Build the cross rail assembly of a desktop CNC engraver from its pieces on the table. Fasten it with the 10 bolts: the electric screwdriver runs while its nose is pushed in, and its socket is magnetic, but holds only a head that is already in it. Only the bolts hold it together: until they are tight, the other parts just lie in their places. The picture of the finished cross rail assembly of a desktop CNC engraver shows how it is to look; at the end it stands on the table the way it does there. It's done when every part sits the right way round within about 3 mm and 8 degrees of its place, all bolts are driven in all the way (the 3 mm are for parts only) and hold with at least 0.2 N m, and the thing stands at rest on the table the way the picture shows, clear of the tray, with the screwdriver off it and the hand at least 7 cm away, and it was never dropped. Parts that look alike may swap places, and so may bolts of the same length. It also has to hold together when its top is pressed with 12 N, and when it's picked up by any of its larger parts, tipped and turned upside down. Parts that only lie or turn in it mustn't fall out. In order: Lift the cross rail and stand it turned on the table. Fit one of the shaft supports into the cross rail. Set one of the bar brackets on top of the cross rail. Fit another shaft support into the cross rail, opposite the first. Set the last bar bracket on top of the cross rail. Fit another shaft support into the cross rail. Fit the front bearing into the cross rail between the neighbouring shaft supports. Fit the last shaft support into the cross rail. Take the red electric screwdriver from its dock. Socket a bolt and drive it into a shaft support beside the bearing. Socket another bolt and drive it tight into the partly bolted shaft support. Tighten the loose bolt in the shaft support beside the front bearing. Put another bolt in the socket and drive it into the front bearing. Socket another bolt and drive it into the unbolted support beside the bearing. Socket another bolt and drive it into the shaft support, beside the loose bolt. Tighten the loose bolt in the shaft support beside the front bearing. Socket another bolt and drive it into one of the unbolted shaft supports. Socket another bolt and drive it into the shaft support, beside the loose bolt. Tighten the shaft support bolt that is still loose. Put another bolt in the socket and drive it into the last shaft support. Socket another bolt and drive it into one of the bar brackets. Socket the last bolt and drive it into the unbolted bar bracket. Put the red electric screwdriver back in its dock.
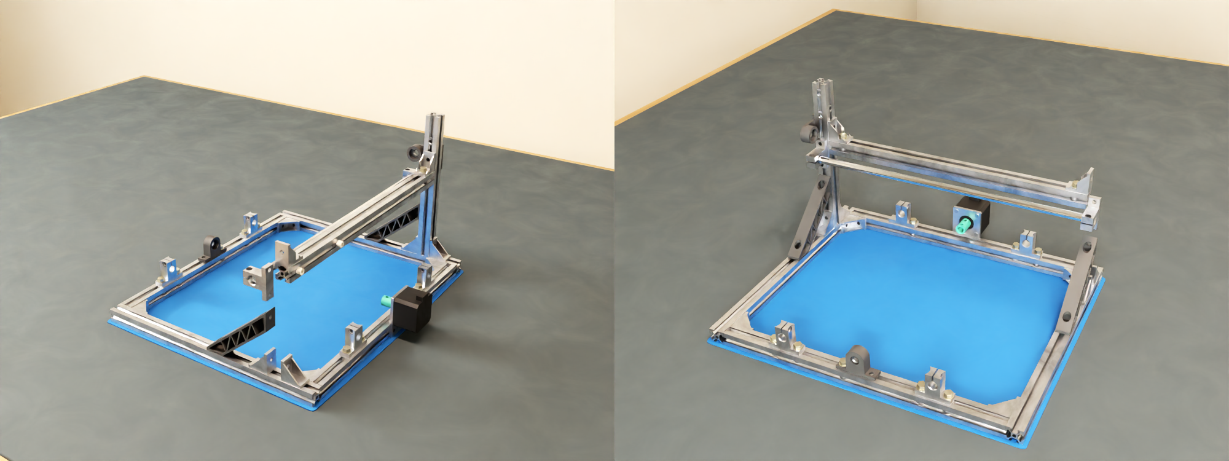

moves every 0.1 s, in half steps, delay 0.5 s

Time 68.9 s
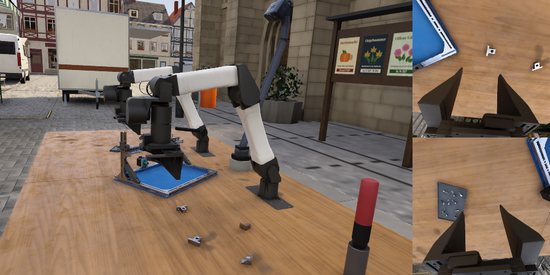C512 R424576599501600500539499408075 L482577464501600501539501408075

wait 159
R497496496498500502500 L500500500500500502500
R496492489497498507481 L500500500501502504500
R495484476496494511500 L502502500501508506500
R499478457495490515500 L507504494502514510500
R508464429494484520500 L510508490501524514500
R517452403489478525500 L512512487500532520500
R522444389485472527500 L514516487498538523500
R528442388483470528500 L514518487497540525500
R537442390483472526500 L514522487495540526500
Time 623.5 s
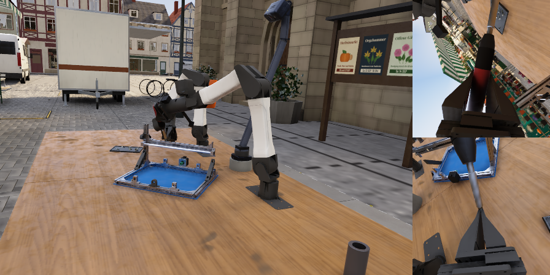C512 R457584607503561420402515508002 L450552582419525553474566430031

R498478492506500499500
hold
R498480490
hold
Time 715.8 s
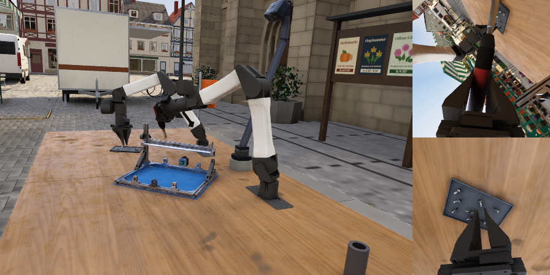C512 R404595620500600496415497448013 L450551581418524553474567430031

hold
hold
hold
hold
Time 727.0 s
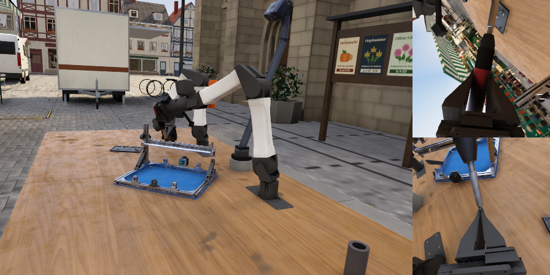C512 R457583607503558419401515507002 L450552581418524553474567430031

R502488489 L503432526519508514500
R502484489498500498500 L505436525
R500480492504500499500 L506442527517508513500
R498480492508498498500
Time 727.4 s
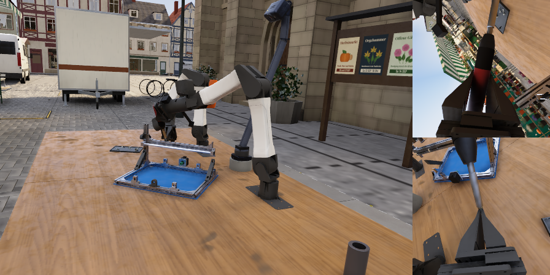C512 R457583606503558419401514507002 L450552582419524553474567430031

R498480492510498500500
R496478493510498498500
R496478493510500498500
R498478492508500498500
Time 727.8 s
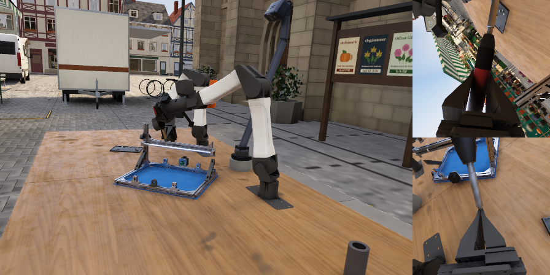C512 R457583606503560420401515508002 L450552582419524553474567430031

R498478492508500500500
hold
hold
hold
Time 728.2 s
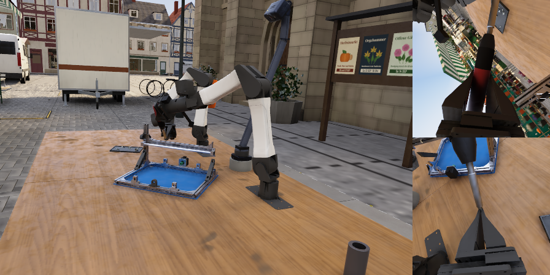C512 R457583606504568427401514507002 L450552582418524553474567430031

hold
hold
hold
hold
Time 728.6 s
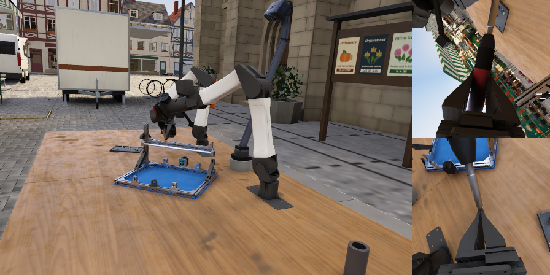C512 R457583607505573432401513507002 L450552582419524553474567430031

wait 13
R498478490492502500500 L509452527514510509500
R495474487488504500500 L513472526509510504500
R494466483482504502500 L522498526504514499500
R491454477474506503500 L539530531498518490500
R488442472468508502500 L554558536492522481500
R487432466462510504500 L567584539489526474500
R485430466462510504500 L572594543486528470500
R483436469 L566586542488526472500
R484444473470510504500 L555566538492522479500
R488460480478508502500 L537534533498518488500
R489472488484506503500 L524504528504512497500
R493484493490502502500 L510478520507508505500
R495492497495502503500 L504460518512506510500
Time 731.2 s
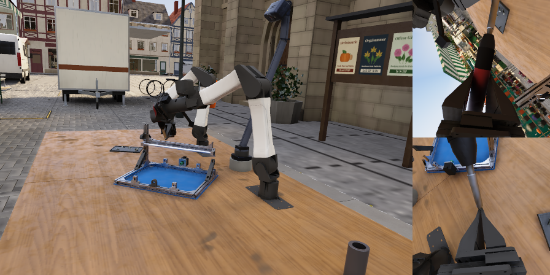C512 R457582606505572430401514507002 L451552582419524554474567430031

L504458518
L504458518513506512500
R497492495494500501500
hold
hold
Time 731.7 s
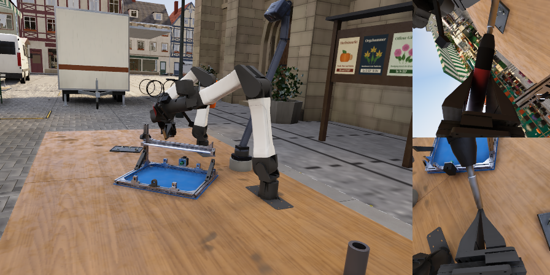C512 R456582607504572431401513508002 L450552582418523553474567430031

L504458518
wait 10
R497490495494502501514
R497494496496500501511 L499446515513504514500
R498498500500500500500 L492432510516500519500
R498500500 L489428508518500521500
R498500500 L490426510
hold
hold
L492428510
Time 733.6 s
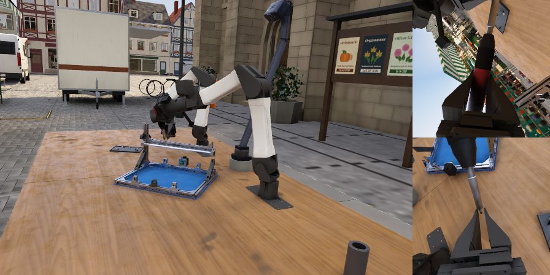C512 R456582606504572431401513508013 L450552581418523553474567430031

hold
hold
hold
hold
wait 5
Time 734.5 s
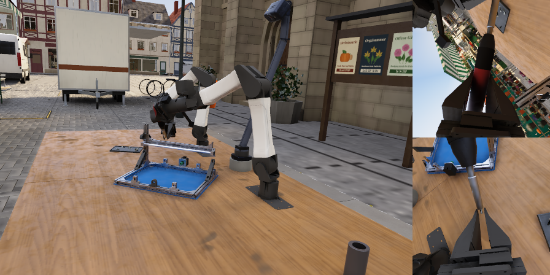C512 R456582606504572431401513508013 L450551581418523553474567431031

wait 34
L491422506
L490416502
L489406498518500521500
L488392490517500523500
L486380480517500525500
L486364472518498529500
R496500501 L483348465519496533500
R496500501502498502500 L481336459520494539500
R489498498505492505500 L481324447519492545500
R481496496508486511500 L481312435521490551500
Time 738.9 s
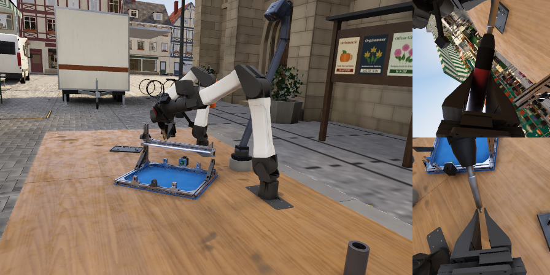C512 R456582606504572431401513508013 L449551579418524553475567430031

R472494491511480516500 L484302422519488553500
R463494489516474519500 L488296413515486556500
R458494482519470523500 L497310407511484553500
R452492477519466525500 L505330405506482550500
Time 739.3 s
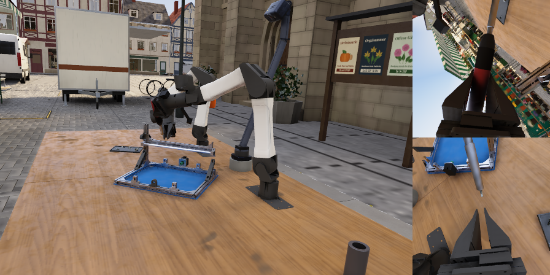C512 R456582606505573431401513507013 L447543572415519550473565429031

R449490471518466527500 L512354398499482545500
R448486466518466529500 L518376386491480538500
R449482459518466529500 L520414380484478530500
R452480453516464529500 L519452382478478521500
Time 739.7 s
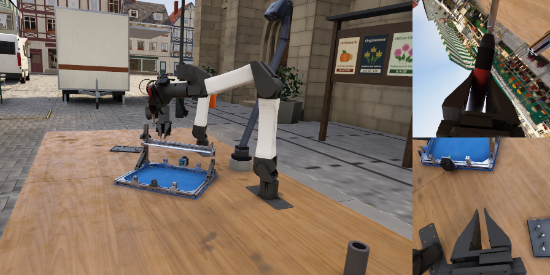C512 R451581604506578438400504494013 L444528558410506543469560426031

R452478446514466530500 L515488391472480512500
R454478444515466532500 L512512396471482506500
R455476438513466532500 L512522400470482502500
R456476431511466533500 L517524403469484500500
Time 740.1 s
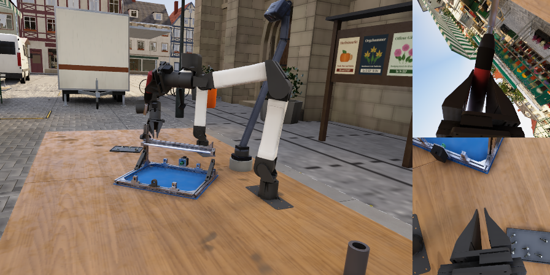C512 R443579598504585447404490475013 L445517540405499533471549418031

R455472421509468535500 L523522403469486498500
R458468415509468535500 L525520403471488498500
R463464408507468535500 L526520407471488498500
R468460402505468536500 L523520414473490499500
